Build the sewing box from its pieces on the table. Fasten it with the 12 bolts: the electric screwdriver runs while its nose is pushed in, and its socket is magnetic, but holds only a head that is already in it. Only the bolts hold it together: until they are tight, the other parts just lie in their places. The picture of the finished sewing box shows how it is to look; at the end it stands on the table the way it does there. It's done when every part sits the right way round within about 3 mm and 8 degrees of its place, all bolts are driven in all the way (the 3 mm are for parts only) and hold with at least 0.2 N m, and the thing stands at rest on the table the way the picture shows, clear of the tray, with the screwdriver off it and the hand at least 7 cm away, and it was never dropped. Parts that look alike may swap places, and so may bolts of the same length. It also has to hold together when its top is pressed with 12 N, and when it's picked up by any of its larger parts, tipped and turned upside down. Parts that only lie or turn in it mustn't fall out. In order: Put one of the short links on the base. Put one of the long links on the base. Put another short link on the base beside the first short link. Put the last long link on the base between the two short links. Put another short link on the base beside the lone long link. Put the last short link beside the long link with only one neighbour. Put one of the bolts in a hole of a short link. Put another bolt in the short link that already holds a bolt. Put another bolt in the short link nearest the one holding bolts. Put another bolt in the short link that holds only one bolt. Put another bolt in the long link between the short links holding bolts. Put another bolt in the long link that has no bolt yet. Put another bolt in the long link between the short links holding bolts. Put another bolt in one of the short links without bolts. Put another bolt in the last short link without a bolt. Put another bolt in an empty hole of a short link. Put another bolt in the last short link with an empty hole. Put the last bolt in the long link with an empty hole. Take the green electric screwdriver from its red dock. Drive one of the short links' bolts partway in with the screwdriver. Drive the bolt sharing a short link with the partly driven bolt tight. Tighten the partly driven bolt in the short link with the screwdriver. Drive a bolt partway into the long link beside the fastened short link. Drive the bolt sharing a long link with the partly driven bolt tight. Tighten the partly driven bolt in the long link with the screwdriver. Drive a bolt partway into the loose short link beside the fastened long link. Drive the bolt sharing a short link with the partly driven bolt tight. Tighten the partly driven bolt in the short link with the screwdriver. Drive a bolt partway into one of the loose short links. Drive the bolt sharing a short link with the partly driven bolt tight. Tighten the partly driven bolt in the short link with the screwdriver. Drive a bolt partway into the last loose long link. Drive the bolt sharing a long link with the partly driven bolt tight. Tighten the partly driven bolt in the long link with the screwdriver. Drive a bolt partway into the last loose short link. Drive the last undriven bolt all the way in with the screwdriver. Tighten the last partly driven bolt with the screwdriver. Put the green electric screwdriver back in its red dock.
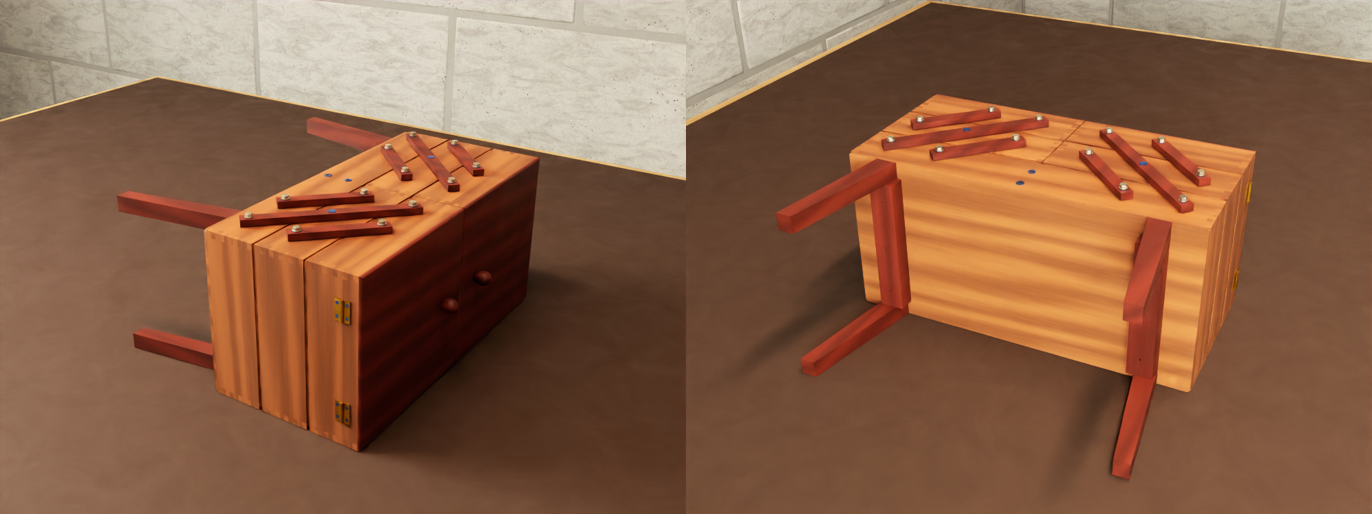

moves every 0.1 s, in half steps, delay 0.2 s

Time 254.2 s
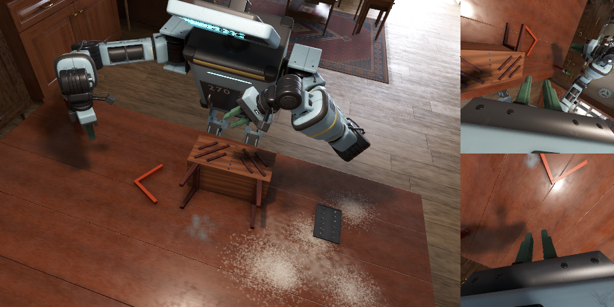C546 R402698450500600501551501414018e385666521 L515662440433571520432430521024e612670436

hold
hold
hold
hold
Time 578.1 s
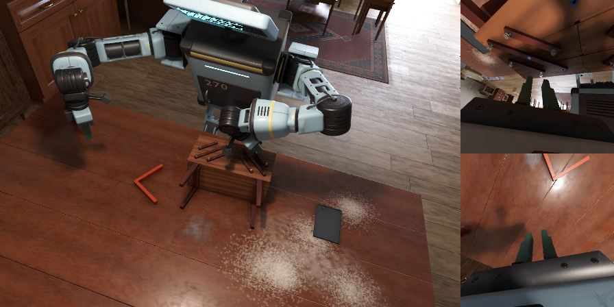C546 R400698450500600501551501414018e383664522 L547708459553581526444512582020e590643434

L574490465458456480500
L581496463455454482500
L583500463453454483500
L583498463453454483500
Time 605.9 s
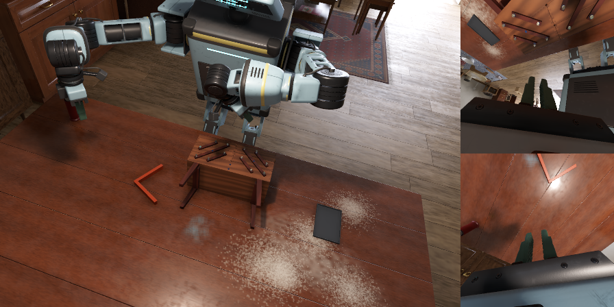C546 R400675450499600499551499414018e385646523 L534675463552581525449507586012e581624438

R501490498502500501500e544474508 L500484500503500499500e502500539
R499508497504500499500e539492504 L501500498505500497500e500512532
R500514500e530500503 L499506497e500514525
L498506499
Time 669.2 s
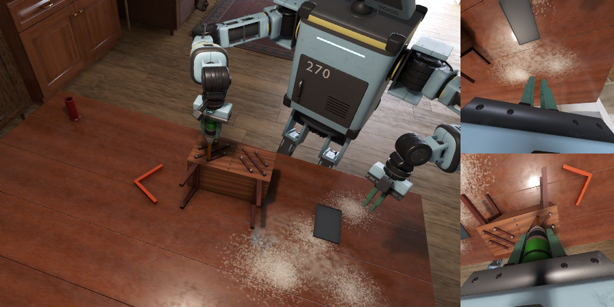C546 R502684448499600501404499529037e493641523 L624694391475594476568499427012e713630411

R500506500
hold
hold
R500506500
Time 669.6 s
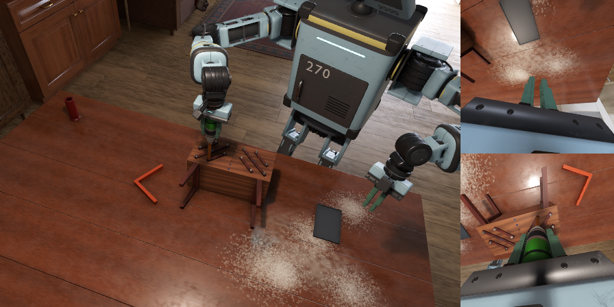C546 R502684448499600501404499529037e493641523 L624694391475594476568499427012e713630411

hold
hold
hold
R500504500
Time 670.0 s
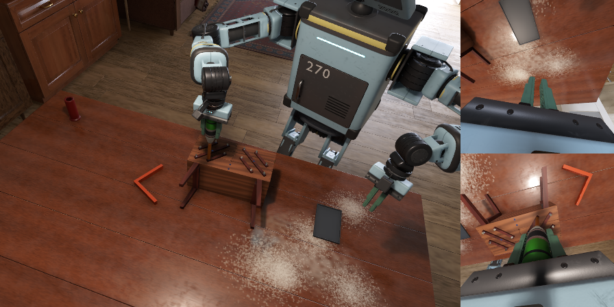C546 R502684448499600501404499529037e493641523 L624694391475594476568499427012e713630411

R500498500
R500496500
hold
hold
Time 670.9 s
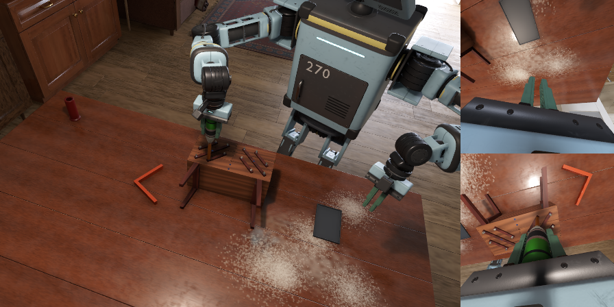C546 R502684448499600501404499529037e493640523 L624693391475594476568499427012e713630411

hold
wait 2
R499502502
R499508502
R500512500
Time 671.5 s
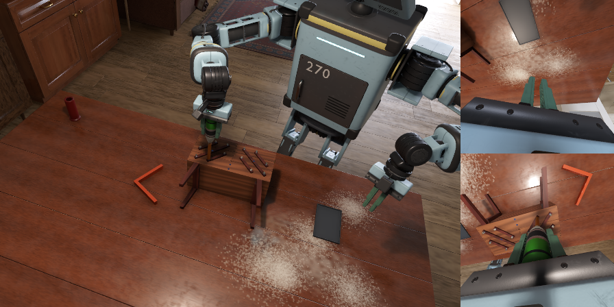C546 R502684448499600501404499529037e493640523 L624694390475594476568499427012e713630411

R500512500
hold
hold
R500508500
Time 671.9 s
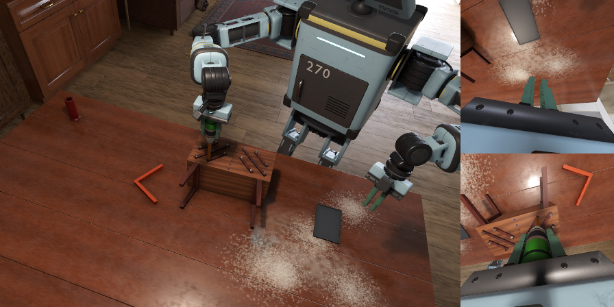C546 R502685448499600501404499529037e493641523 L624694391475594476568499427012e713630411

hold
R499510502
hold
hold
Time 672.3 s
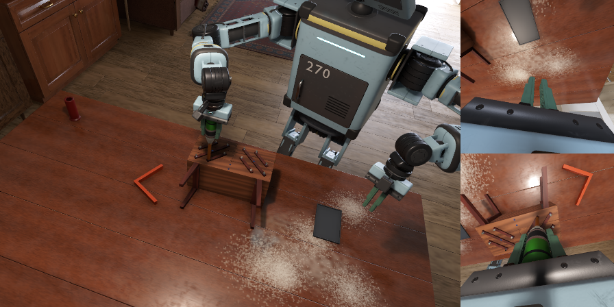C546 R502685448499600501404499529037e493641523 L624694391475594476568499427012e713630411

R500510500
hold
R500510500
R500510500
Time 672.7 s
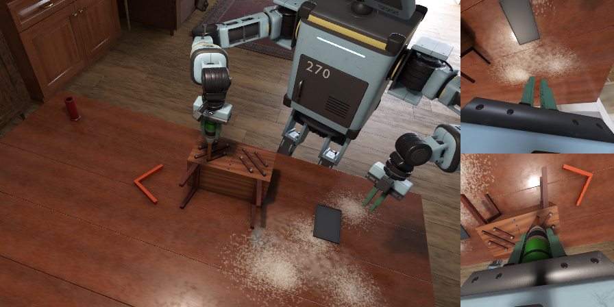C546 R502685448499600501404499529037e493641523 L624694391475594476568499427012e713630411

hold
hold
R499512502
hold
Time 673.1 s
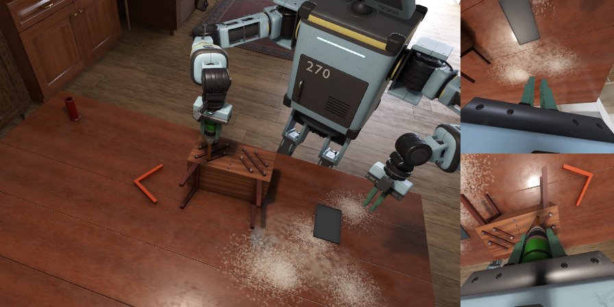C546 R502685448499600501404499529037e493641523 L624694391475594476568499427012e713630411

hold
R499512502501500498500
hold
R500512500
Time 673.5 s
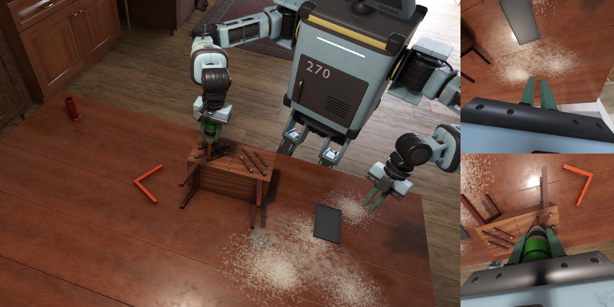C546 R502686448499600501404499529037e493641523 L624694391475594476568499427012e713630411

hold
hold
hold
hold
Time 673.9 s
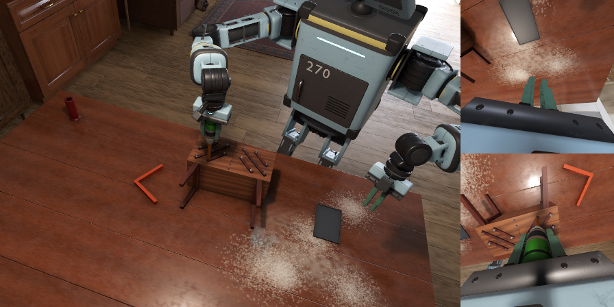C546 R502686448499600501404499529037e493641523 L624694391475594476568499427012e713630411

hold
hold
hold
hold
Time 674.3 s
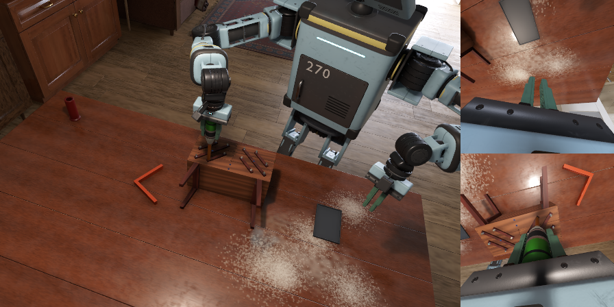C546 R502686448499600501404499529037e493641523 L624694391475594476568499427012e713630411

hold
hold
hold
hold
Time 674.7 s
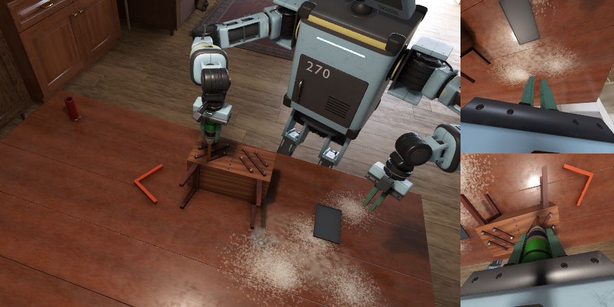C546 R502686448499600501404499529037e493641523 L624694391475594476568499427012e713630411

hold
hold
hold
hold
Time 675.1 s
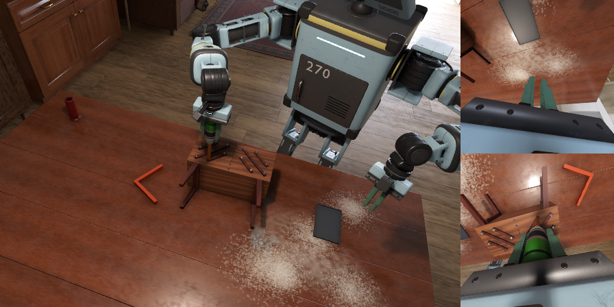C546 R502686448499600501404499529037e493641523 L624694391475594476568499427012e713630411

hold
hold
hold
hold
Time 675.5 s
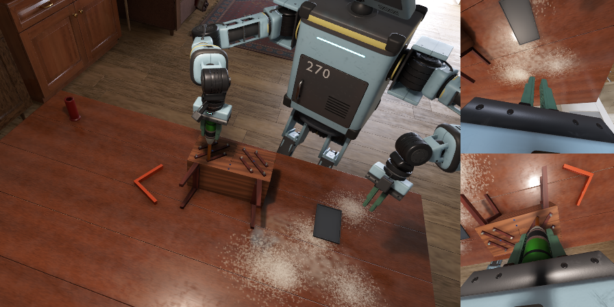C546 R502686448499600501404499529037e493641523 L624694391475594476568499427012e713630411

hold
hold
hold
hold
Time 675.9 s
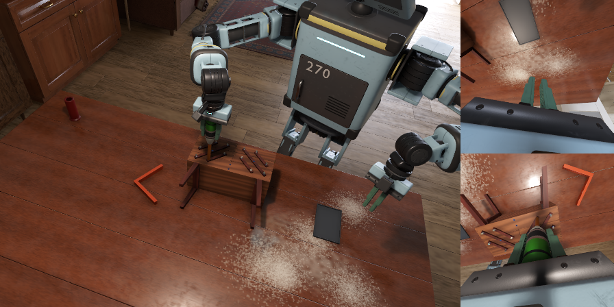C546 R502686448499600501404499529037e493641523 L624694391475594476568499427012e713630411

hold
R502508501
R502502501
R500496500
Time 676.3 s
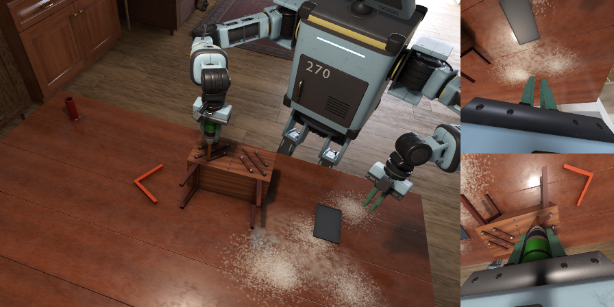C546 R502686448499600501404499529037e493641523 L624694391475594476568499427012e713630411

R502490501
R502490501
hold
hold
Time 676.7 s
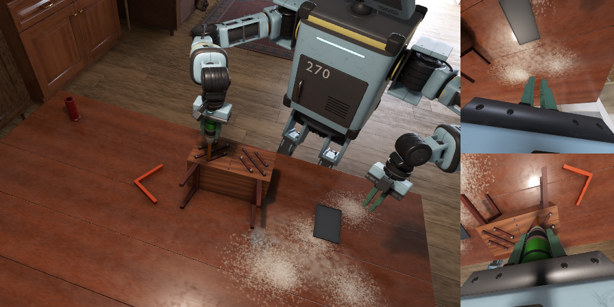C546 R502685448499600501404499529037e493641523 L624694390475594476568499427012e713630411

hold
hold
hold
hold
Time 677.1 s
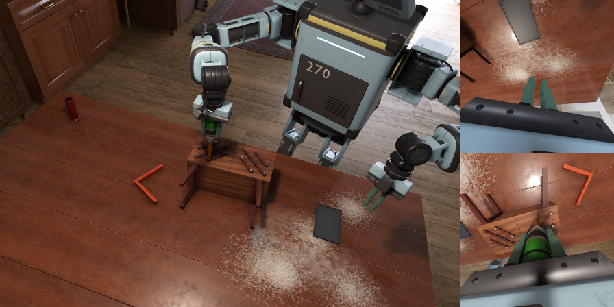C546 R503684448500600501404500529037e493640523 L624693391475594476568499427012e713630411

hold
hold
R500498500
R500492500
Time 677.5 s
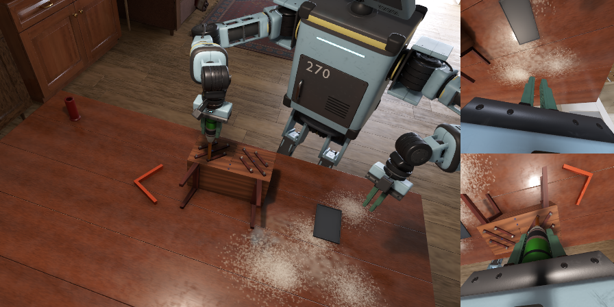C546 R502684448500600501404500529037e493640523 L624693391475594476568499427012e713630411

R502486501
R506484502
R516484509e496488505
R537486522
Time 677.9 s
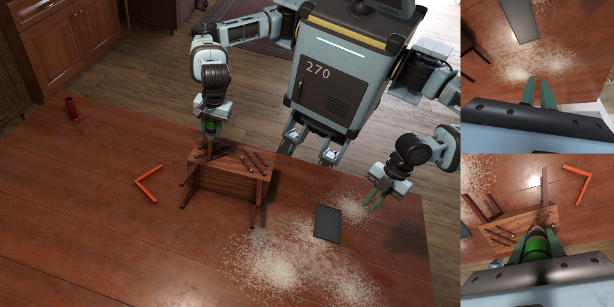C546 R503682448500600501404500529037e493640523 L624693390475594476568499427012e713630411

R554492534
R560502536500500500500
R550508528
R529512515
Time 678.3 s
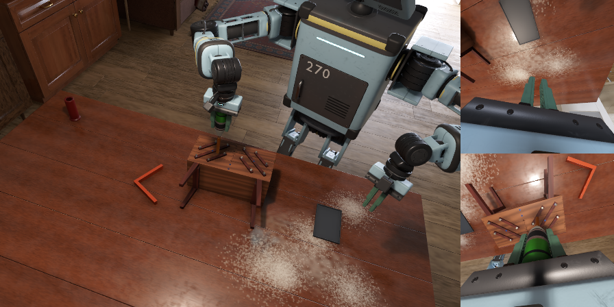C546 R511680453499600501404499529037e492639525 L624694391475594476568499427012e713630411

R509510505
R502506501
R500502500
R500502500
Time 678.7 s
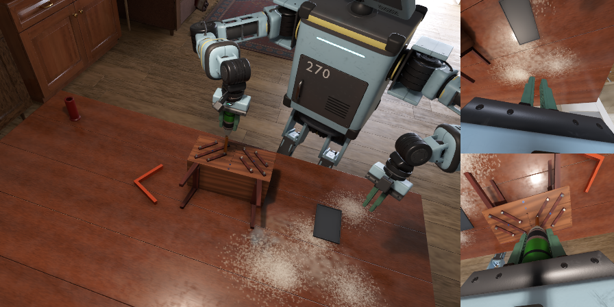C546 R517682456500600501404499529037e491641527 L624694390475594476568499427012e713630411

hold
R498502499
R498502499
R499504502
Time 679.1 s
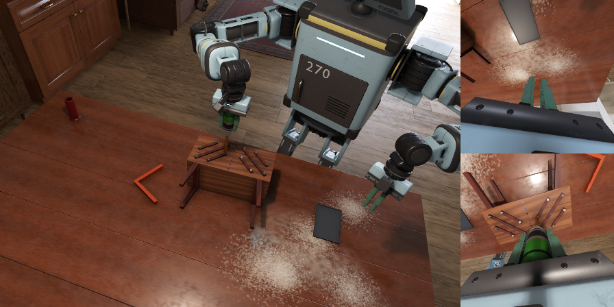C546 R517683456500600501404499529037e491641527 L624694391475594476568499427012e713630411

hold
R501506503
R500508500
R500510500
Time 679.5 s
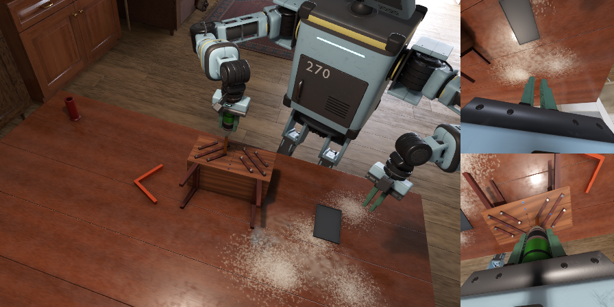C546 R516684456499600500404499529037e491641527 L624694391475594476568499427012e713630411

R500510500
R500510500
R500512500
hold
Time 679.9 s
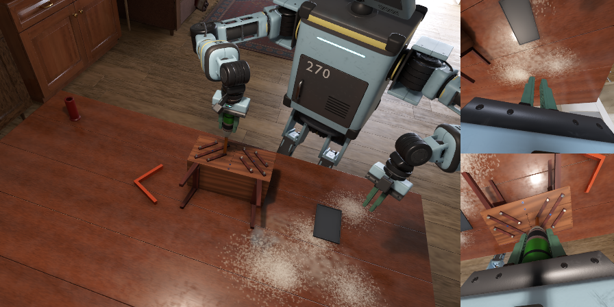C546 R516684456499600501404499529037e491642527 L624694391475594476568499427012e713630411

R500508500
hold
hold
R500508500
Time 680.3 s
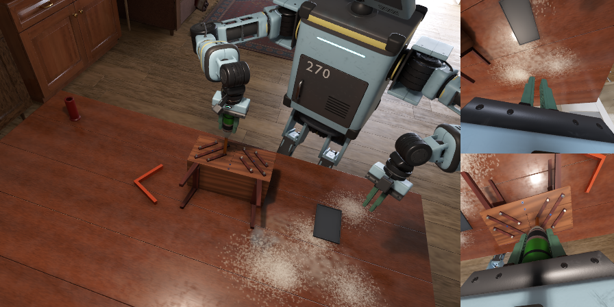C546 R516685456499600501404499529037e491642527 L624694391475594476568499427012e713630411

R502510501
hold
hold
R500510500
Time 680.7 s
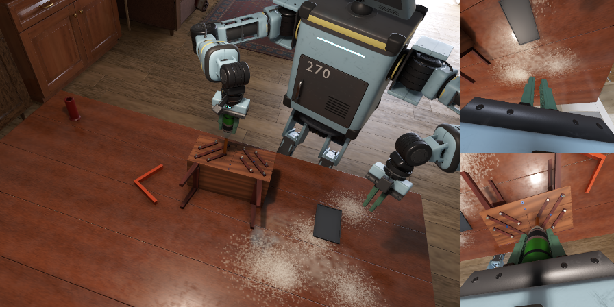C546 R517685456499600501404499529037e491642527 L624694391475594476568499427012e713630411

hold
hold
R499510502
hold
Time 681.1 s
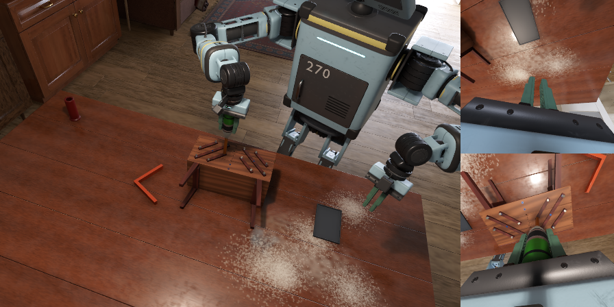C546 R516685456499600501404499529037e491642527 L624694391475594476568499427012e713630411

hold
R500512500
hold
hold
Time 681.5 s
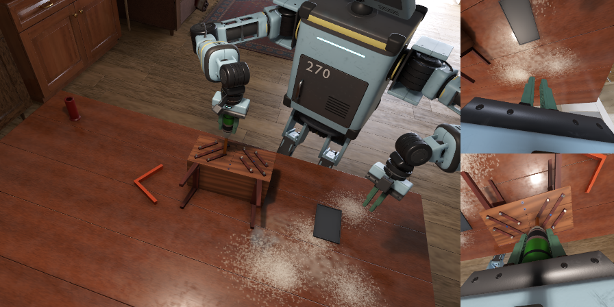C546 R516685456499600500404499529037e491642528 L624694391475594476568499427012e713630411

R502512501
hold
hold
hold
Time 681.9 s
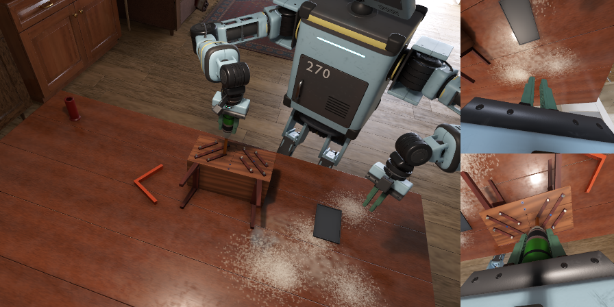C546 R516686456499600500404499529037e491642527 L624694391475594476568499427012e713630411

hold
R502512501
hold
hold
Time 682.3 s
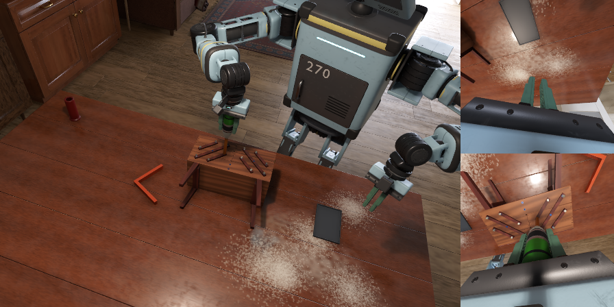C546 R517686456499600501404499529037e491642527 L624694391475594476568499427012e713630411

hold
hold
hold
hold
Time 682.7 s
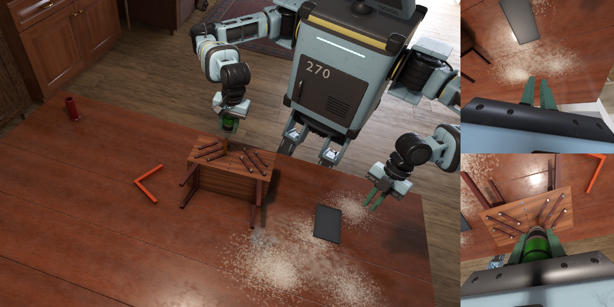C546 R517686456499600500404499529037e491642527 L624694391475594476568499427012e713630411

hold
hold
hold
hold
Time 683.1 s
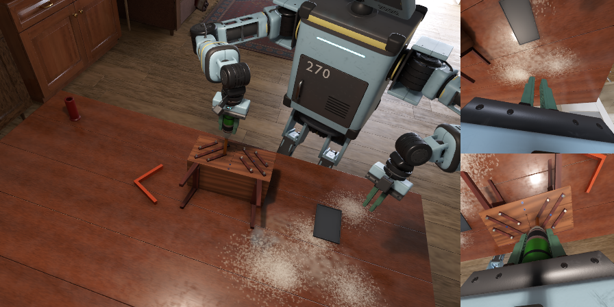C546 R517686456499600500404499529037e491642527 L624694391475594476568499427012e713630411

hold
hold
hold
hold
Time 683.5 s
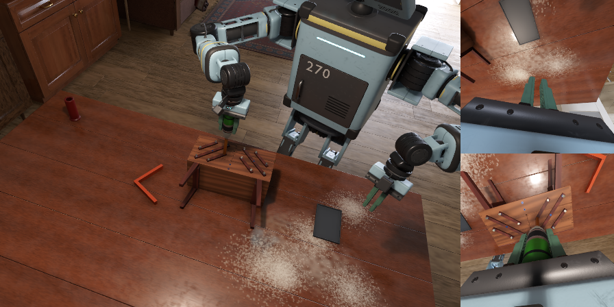C546 R517686456499600500404499529037e491642527 L624694391475594476568499427012e713630411

hold
hold
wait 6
R500506500
R500500500
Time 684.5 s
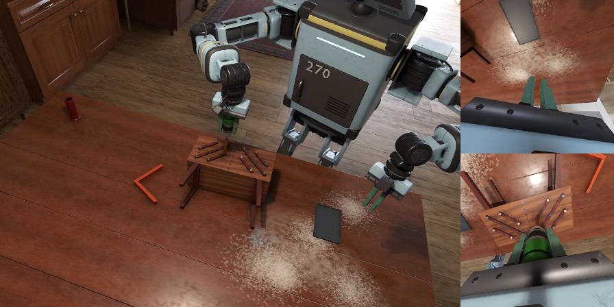C546 R517686456499600500404499529037e491642527 L624694391475594476568499427012e713630411

R500496500
R500492500
R500492500
hold
